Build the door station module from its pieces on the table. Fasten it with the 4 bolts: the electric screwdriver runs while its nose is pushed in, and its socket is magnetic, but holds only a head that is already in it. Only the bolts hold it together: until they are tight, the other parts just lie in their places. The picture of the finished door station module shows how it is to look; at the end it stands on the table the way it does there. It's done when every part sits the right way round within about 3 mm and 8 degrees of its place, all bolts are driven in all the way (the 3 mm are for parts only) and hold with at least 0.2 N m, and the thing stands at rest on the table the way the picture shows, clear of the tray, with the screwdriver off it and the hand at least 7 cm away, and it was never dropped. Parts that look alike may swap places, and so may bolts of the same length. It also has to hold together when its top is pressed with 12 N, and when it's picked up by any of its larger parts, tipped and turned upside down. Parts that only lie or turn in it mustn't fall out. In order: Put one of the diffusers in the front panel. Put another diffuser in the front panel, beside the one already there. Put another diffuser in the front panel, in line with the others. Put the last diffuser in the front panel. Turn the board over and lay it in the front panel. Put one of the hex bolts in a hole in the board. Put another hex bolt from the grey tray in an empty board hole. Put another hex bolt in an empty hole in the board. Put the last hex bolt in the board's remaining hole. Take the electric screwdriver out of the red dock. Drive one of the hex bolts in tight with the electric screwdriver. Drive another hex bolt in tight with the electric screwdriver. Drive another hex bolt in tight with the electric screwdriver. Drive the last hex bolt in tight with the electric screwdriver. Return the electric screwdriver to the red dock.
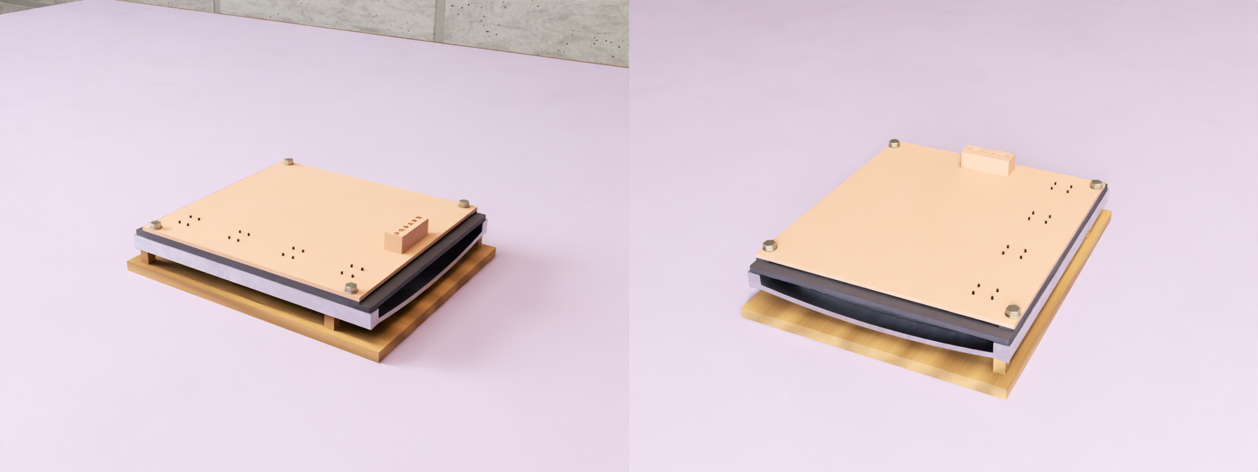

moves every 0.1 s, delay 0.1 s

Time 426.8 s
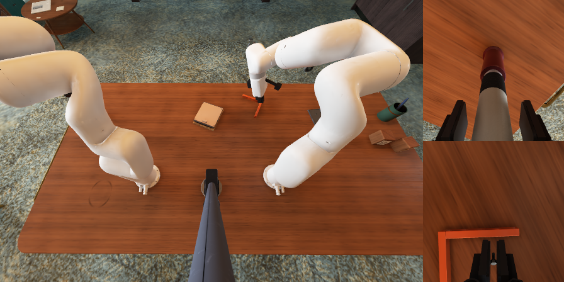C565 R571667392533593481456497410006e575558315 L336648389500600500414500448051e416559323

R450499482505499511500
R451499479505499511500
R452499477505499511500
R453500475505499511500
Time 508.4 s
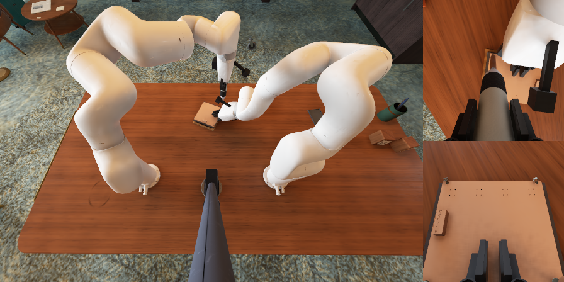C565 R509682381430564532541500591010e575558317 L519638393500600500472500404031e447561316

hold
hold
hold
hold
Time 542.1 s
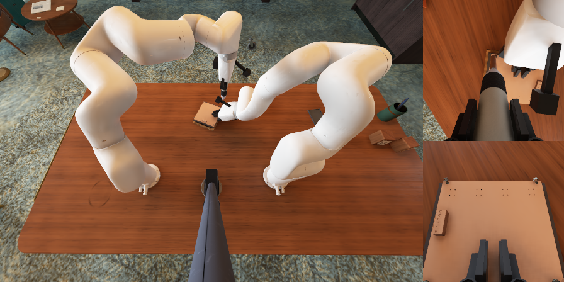C565 R509682381430564532541500591010e575558317 L520638394499600500472499404031e447562318

hold
hold
hold
hold
hold
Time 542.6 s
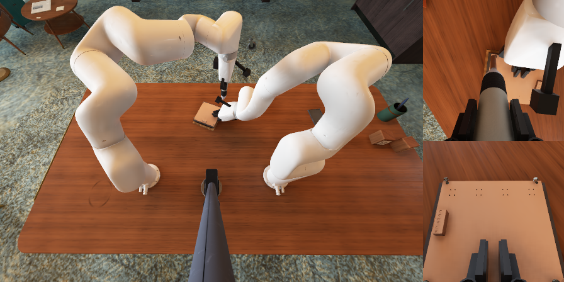C565 R509682381430564532541500591010e575558317 L520638394499600500472499404031e447562318

hold
hold
hold
hold
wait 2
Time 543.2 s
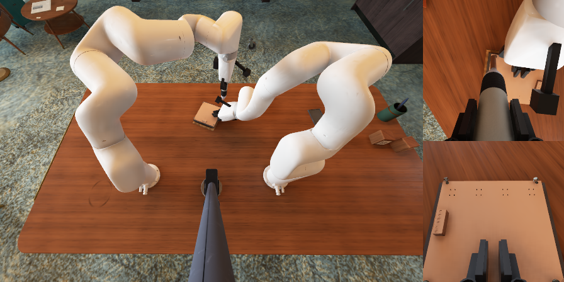C565 R509682381430564532541500591010e575558317 L520638394499600500472499404031e447562318

hold
hold
hold
hold
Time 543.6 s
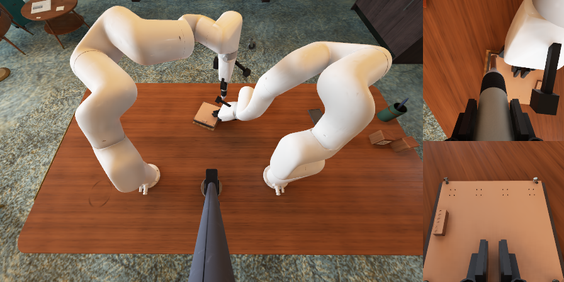C565 R509682381430564532541500591010e575558317 L520638394499600500472499404031e447562318

hold
hold
hold
hold
hold
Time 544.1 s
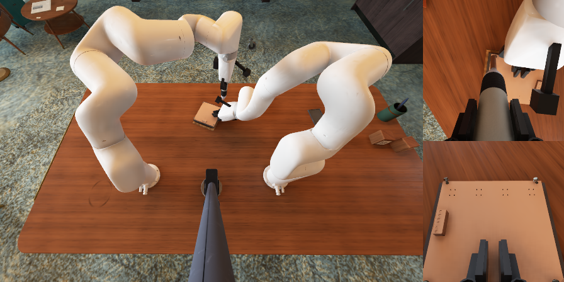C565 R509682381430564532541500591010e575558317 L520638394499600500472499404031e447562318

hold
hold
hold
hold
hold
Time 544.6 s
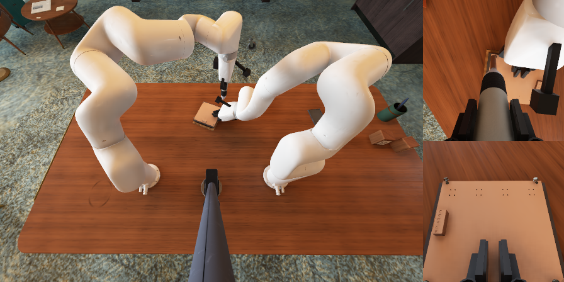C565 R509682381430564532541500591010e575558317 L520638394499600500472499404031e447562318

hold
hold
hold
hold
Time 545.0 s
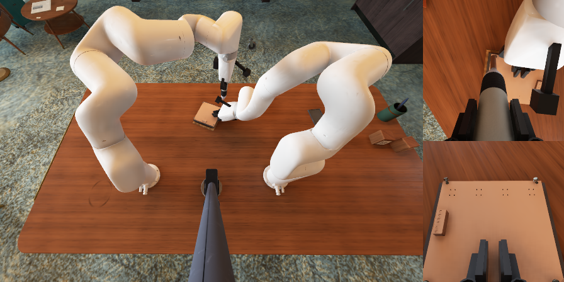C565 R509682381430564532541500591010e575558317 L520638394499600500472499404031e447562318

hold
hold
hold
hold
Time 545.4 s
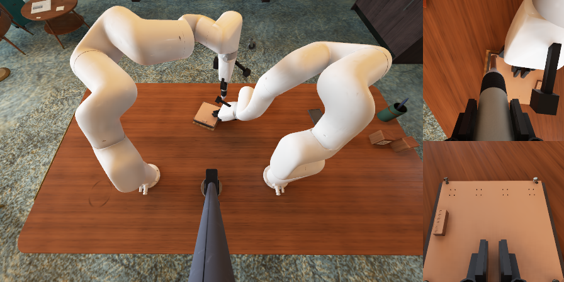C565 R509682381430564532541500591010e575558317 L520638394499600500472499404031e447562318

hold
hold
hold
hold
